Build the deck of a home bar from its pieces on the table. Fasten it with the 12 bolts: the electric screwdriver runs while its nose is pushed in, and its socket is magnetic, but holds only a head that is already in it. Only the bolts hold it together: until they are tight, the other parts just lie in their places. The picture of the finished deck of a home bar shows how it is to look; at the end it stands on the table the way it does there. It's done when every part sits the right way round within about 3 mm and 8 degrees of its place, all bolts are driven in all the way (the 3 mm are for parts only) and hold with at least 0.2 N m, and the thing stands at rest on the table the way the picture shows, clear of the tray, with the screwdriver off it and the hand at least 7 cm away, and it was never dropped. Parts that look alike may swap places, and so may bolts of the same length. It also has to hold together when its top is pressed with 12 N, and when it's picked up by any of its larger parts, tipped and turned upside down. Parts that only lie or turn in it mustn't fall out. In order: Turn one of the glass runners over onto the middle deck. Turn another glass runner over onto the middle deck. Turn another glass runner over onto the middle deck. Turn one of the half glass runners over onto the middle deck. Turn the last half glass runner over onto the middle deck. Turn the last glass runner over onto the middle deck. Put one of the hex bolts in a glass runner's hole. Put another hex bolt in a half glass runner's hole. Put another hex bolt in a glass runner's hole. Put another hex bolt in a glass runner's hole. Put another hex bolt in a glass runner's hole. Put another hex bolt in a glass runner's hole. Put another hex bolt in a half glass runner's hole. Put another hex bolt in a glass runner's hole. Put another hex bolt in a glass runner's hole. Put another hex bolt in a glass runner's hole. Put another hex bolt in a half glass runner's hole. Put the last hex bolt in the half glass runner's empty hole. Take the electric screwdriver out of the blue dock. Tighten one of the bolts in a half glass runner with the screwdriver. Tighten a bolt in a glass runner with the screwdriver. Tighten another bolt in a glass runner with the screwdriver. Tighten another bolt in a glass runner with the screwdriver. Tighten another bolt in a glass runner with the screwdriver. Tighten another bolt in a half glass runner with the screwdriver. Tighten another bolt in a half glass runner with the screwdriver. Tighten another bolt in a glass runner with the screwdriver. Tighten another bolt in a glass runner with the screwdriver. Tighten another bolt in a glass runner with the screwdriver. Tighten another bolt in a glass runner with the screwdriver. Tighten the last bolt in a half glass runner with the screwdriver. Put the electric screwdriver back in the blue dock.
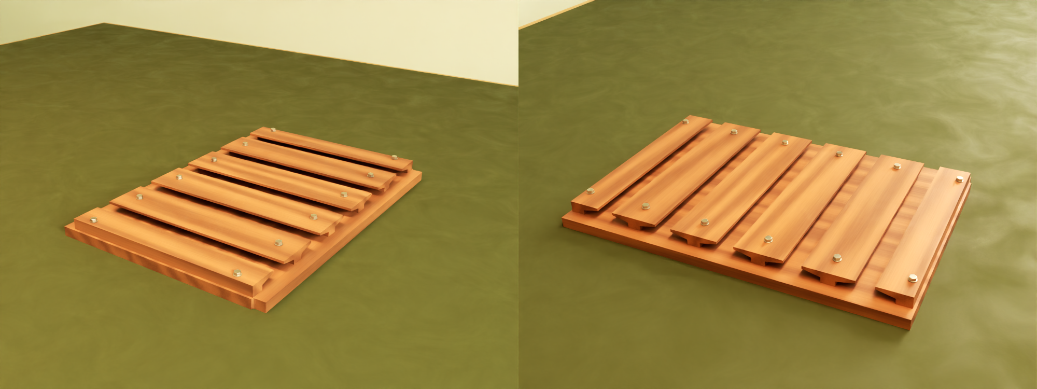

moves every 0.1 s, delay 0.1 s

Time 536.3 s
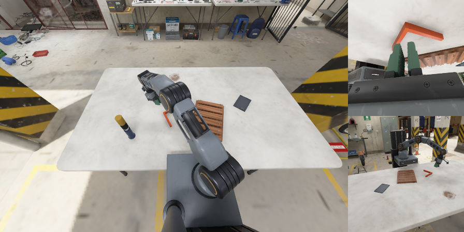C557 R473661375531593478549504587010e501585319

R528490499493487505500
R533495499491485506500
R535498499490484506500
R534499500490484506500
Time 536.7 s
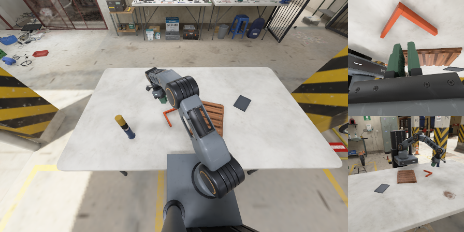C557 R484657375529592474531517594010e506578319

R535500500491484506500
R535500500491484506500
R534501499490484506500
R534501499490484506500
